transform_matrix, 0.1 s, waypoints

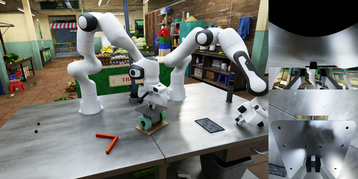R 430 -4 133, -1 0 -100, -89 -46 1, 7. L 580 486 25, -33 -55 -77, 87 -50 -1, 27. Camera 1300 -319 541, -92 23 -31, 25 97 -5
right matrix: 0.456 -0.890 -0.014 0.430 -0.890 -0.456 -0.003 -0.004 -0.004 0.014 -1.000 0.133; gripper: 0.007
left matrix: 0.379 0.865 -0.328 0.580 0.665 -0.501 -0.554 0.486 -0.643 -0.008 -0.765 0.025; gripper: 0.027

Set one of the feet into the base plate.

right matrix: 0.456 -0.890 -0.015 0.430 -0.890 -0.456 -0.003 -0.004 -0.004 0.014 -1.000 0.130; gripper: 0.000
left matrix: 0.380 0.865 -0.327 0.580 0.665 -0.501 -0.554 0.487 -0.643 -0.007 -0.766 0.020
